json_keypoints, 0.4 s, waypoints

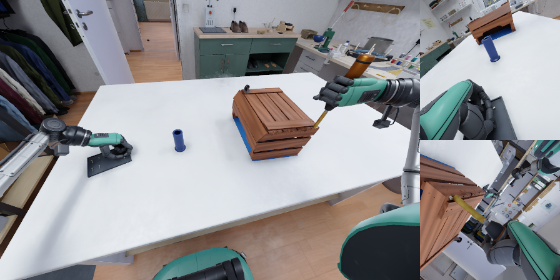R 494 -465 1038, 96 26 -13, -28 95 -14, 0, tips 35 64 102, 20 38 67, 5 37 67, -9 33 62, -22 32 59. L 563 218 760, -15 -20 -97, -38 91 -13, 0, tips 18 -40 106, 19 -52 108, 7 -44 69, -10 -40 62, -21 -40 56. Base. Head -14 37. Camera 161 -20 1243, 65 -19 -74, -23 -97 4
{"right": {"points": [379.1, -496.8, 1053.9, 496.6, -474.9, 1039.6, 491.0, -455.9, 1036.7], "thumb": [34.6, 64.2, 102.3], "index": [20.0, 38.2, 66.8], "middle": [5.4, 36.8, 67.0], "ring": [-9.5, 33.1, 62.5], "little": [-22.1, 31.8, 59.5]}, "left": {"points": [581.4, 241.8, 875.7, 559.0, 227.1, 758.3, 566.7, 208.8, 760.8], "thumb": [17.6, -39.7, 106.0], "index": [19.5, -52.3, 107.9], "middle": [6.5, -43.7, 69.2], "ring": [-9.6, -40.1, 61.6], "little": [-21.2, -39.5, 55.9]}, "base": [0.0, 0.0, 0.000], "head": [-0.240, 0.652]}

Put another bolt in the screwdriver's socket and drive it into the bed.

{"right": {"points": [380.1, -497.2, 1047.8, 497.8, -475.0, 1035.1, 492.2, -456.1, 1032.2], "thumb": [34.1, 64.9, 102.2], "index": [20.2, 46.1, 56.2], "middle": [5.3, 46.2, 59.6], "ring": [-10.3, 43.9, 54.3], "little": [-22.1, 39.9, 47.6]}, "left": {"points": [582.3, 240.5, 874.3, 559.8, 226.0, 756.9, 567.5, 207.7, 759.4], "thumb": [17.7, -42.8, 104.7], "index": [20.0, -48.6, 105.7], "middle": [6.5, -44.8, 64.9], "ring": [-9.6, -41.0, 58.4], "little": [-21.3, -40.8, 52.9]}, "base": [0.0, 0.1, 0.000]}
